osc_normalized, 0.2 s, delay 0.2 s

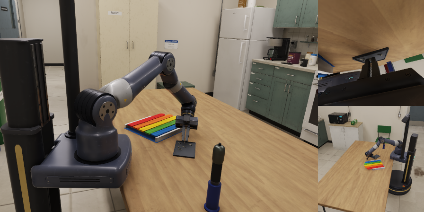R 421 273 25, -16 -77 -61, 98 -21 0, 6. Base. Camera 234 -770 522, 5 95 -30, 100 -4 4

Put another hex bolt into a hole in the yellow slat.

[-0.054, 0.118, 0.095, 0.179, -0.046, -0.142, 1.00, 0.000, 0.000, 0.000]
